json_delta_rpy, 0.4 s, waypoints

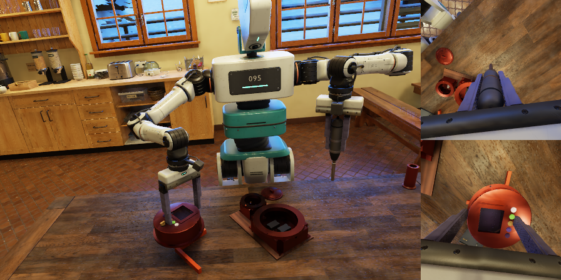R 509 -288 141, 5 -4 -100, 70 -71 6, 109. L 401 230 288, 0 0 -100, 51 86 0, 36. Base. Camera 1256 -121 718, -91 -7 -40, -3 99 -10

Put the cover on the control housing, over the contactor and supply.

{"right": {"position": {"x": 0.8, "y": 78.5, "z": 14.1}, "rotation": {"roll": 0.1, "pitch": 0.0, "yaw": -25.0}, "grip": 0.77}, "left": {"position": {"x": -0.5, "y": 0.1, "z": 1.4}, "rotation": {"roll": -0.1, "pitch": -0.1, "yaw": 0.0}, "grip": 0.00}, "base": {"forward": -0.1, "left": 0.0, "turn_left": 0.0}}
